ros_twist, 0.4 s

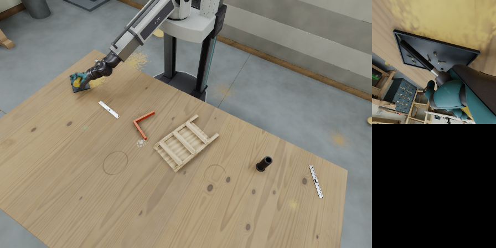R 695 -328 72, 48 -85 21, 35 -3 -94, 0, tips 36 64 102, 19 31 74, 5 28 74, -8 26 68, -20 27 68. Base. Camera 1124 621 943, -50 -21 -84, -49 87 7

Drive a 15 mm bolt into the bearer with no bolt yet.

twist: {linear: {x: 0.011, y: 0.010, z: 0.120}, angular: {x: 0.00, y: 0.00, z: 0.00}}
gripper: {position: 0.000}
thumb: {thumb_x: 0.000, thumb_y: 0.000, thumb_z: 0.000}
index: {index_x: 0.000, index_y: 0.000, index_z: 0.000}
middle: {middle_x: 0.000, middle_y: 0.000, middle_z: 0.000}
ring: {ring_x: -0.004, ring_y: 0.000, ring_z: 0.000}
little: {little_x: 0.000, little_y: 0.000, little_z: 0.000}
cmd_vel: {linear: {x: 0.000, y: 0.000}, angular: {z: 0.000}}
